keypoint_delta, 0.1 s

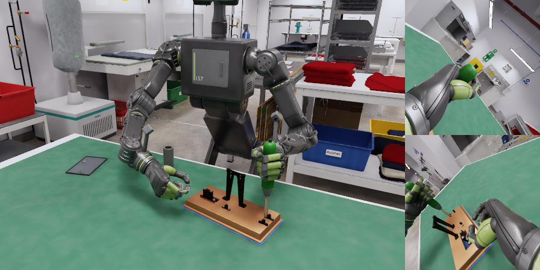R -28 474 821, 93 37 9, 5 13 -99, 4, tips 17 33 106, 18 61 108, 7 43 74, -10 40 66, -21 39 60. L 123 348 725, -85 -4 -52, -52 13 85, 0, tips 35 -63 103, 20 -36 70, 6 -35 70, -9 -31 65, -21 -30 63. Base. Camera 562, 0 36 93, 100 -1 0

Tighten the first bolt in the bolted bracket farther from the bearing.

R500500500500500504500501495t500500500i500500500m500500500r500499500l500500500 L500504499500496501500496501t499498498i500492486m500489489r498488489l501490485 B500500500
